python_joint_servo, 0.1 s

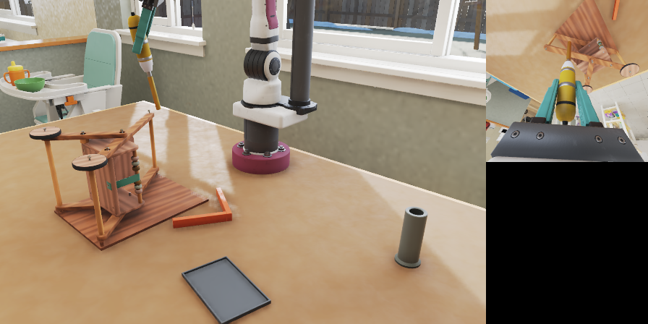R joints -3 -4 100 -46 89 26, 336 -65 1128, 19 -32 -93, 72 68 -9, 32. Camera 865 758 1261, -66 -64 -40, -69 72 0
arm.servo_j([-0.044, -0.071, 1.741, -0.802, 1.552, 0.451])
arm.gripper.move(0.032)

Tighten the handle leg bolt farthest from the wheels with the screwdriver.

arm.servo_j([0.028, -0.116, 1.800, -0.878, 1.550, 0.635])
arm.gripper.move(0.001)
